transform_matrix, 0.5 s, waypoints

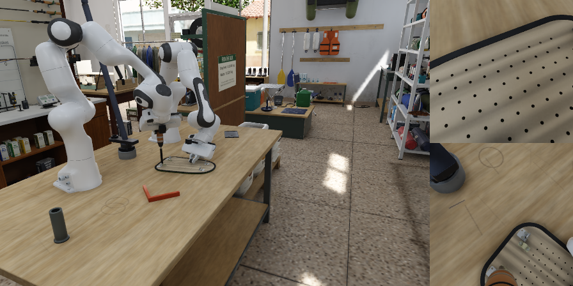R 274 -47 196, -42 39 -82, 68 74 0, 33. L 409 34 25, -18 -69 -70, -96 27 -2, 0. Camera 1134 -1221 605, -40 86 -32, 91 42 -2
right matrix: -0.602 0.677 -0.423 0.274 0.556 0.736 0.386 -0.047 0.573 -0.003 -0.820 0.196; gripper: 0.033
left matrix: -0.201 -0.963 -0.182 0.409 -0.672 0.271 -0.690 0.034 0.713 -0.016 -0.701 0.025; gripper: 0.000

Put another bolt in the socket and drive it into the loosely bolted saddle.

right matrix: -0.602 0.677 -0.423 0.274 0.557 0.736 0.386 -0.048 0.572 -0.003 -0.820 0.195; gripper: 0.023
left matrix: -0.191 -0.962 -0.194 0.408 -0.666 0.272 -0.694 0.034 0.721 -0.003 -0.693 0.019; gripper: 0.005
